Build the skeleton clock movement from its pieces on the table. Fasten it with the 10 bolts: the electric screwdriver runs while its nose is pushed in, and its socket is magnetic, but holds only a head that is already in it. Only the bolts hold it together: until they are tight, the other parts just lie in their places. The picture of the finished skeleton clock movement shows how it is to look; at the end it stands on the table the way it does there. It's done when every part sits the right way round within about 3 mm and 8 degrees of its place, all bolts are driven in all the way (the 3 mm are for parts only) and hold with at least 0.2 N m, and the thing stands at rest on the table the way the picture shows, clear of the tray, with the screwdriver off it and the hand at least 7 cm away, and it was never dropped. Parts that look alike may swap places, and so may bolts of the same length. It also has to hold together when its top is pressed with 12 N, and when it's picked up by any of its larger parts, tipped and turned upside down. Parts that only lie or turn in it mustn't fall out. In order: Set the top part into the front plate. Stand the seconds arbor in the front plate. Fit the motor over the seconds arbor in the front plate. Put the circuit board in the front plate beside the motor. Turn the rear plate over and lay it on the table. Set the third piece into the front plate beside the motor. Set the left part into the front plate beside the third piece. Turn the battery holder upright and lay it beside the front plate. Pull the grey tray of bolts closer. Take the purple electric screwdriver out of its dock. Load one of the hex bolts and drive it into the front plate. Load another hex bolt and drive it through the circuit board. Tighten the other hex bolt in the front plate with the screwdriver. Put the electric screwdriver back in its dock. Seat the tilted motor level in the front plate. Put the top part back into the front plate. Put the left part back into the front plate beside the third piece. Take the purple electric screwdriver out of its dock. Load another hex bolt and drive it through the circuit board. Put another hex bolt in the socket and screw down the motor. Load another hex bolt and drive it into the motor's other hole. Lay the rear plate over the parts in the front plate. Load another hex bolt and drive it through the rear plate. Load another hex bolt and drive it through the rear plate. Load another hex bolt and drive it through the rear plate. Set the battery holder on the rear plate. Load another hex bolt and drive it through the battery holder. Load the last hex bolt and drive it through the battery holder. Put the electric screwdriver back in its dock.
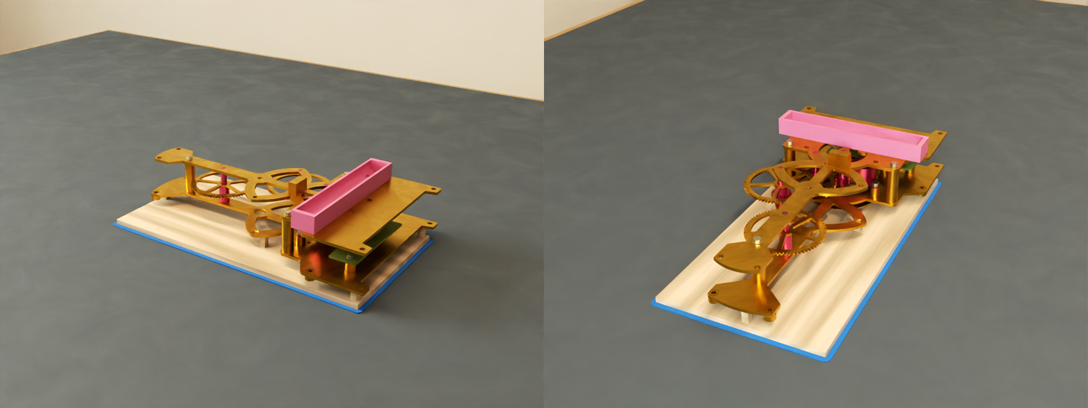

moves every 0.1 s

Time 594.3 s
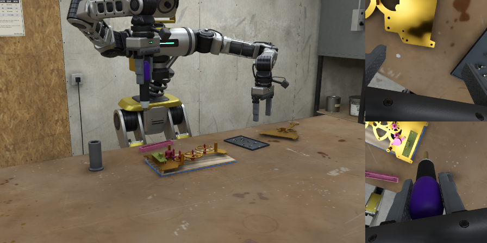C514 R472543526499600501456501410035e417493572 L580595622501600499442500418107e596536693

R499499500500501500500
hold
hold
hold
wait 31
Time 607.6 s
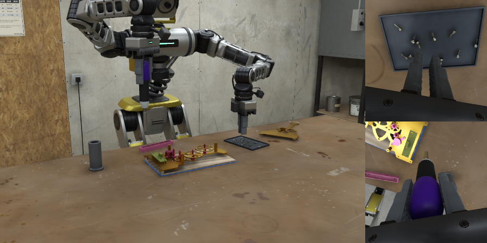C514 R472543526499600501456501410035e417493572 L555603596500600500529500404011e585547661

L488496508500536500500
L488496509500535500500
L488495508500535500500
L489496507500533500500
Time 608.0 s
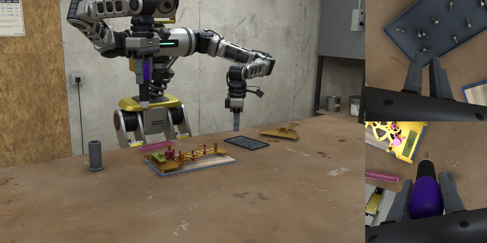C514 R472543526499600501456501410035e417493572 L550601599500600500477500403011e586545662

L490498506500528500500
L493502504500521500500
L496509502500512500500
L498512502
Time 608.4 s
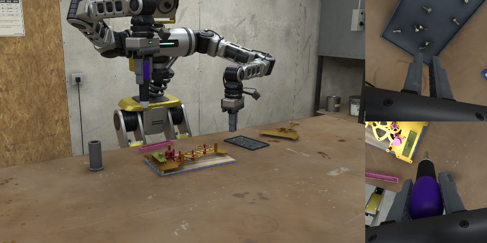C514 R472543526499600501456501410035e417493572 L548603601500600500452500412011e586545662

L500507501500501500500
hold
hold
L500500500
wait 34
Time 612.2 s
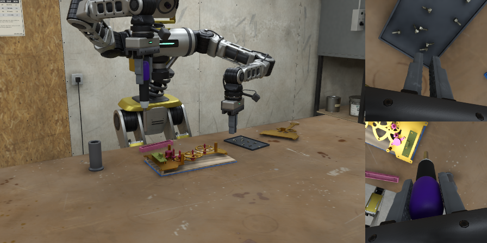C514 R472543526499600501456501410035e417493572 L548604601500600500452500412011e586545662

L502500500500507500500
L506499499500518500500
L509498498500527500500
L510497498500533500500
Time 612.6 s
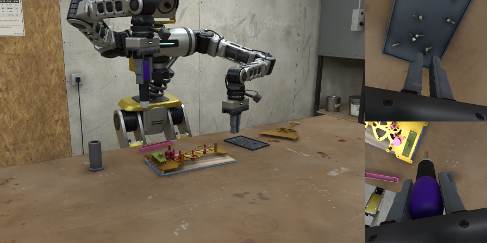C514 R472543526499600501456501410035e417493572 L550603600500600500428500431011e587544662

L511497498500536500500
L512497499500536500500
L512497498500536500500
L512497497500537500500
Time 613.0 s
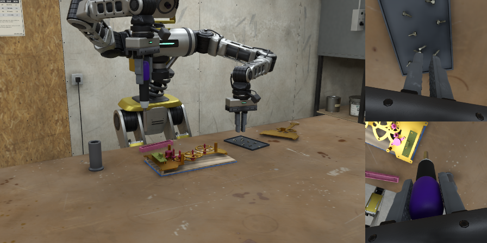C514 R472543526499600501456501410035e417493572 L555602599500600500402500478011e588541663

L512497498500537500500
L512497498500537500500
L512497498500536500500
L511497498500535500500e502491501
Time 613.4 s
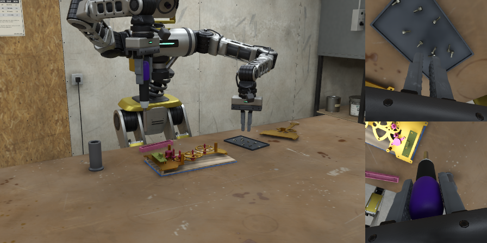C514 R472543526499600501456501410035e417493572 L560601598500600500405500532011e589539664

L510498498500531500500
L508500499500527500500
L505506500500518500500
L503511500500508500500
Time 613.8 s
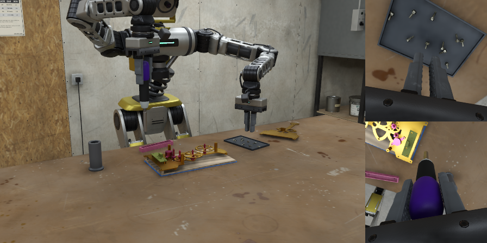C514 R472543526499600501456501410035e417493572 L564602598500600500421500562011e590537665

L501511500500503500500
hold
hold
L500500500
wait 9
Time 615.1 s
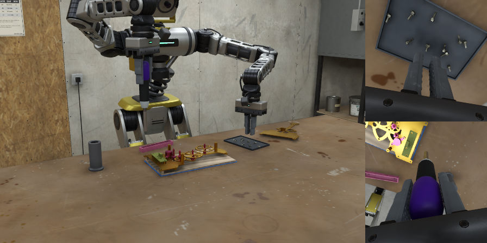C514 R472543526499600501456501410035e417493572 L564604598500600500422500563011e589538664

L500503500
L500511501500502500500
L500516501500503500500
L500515501500502500500
